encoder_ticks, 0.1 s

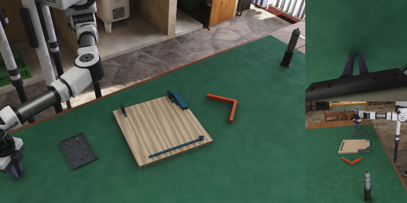R joints 43 91 95 67 87 86 57, 385 -620 20, 0 0 -100, -21 98 0, 15. Torso joints 544. Base. Camera 1080 -940 896, -34 66 -67, 89 46 0
2539,3085,3129,2816,3038,3022,2698,15,544,0,0,2048

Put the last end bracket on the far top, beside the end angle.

2537,3089,3127,2818,3035,3026,2698,12,544,0,0,2048
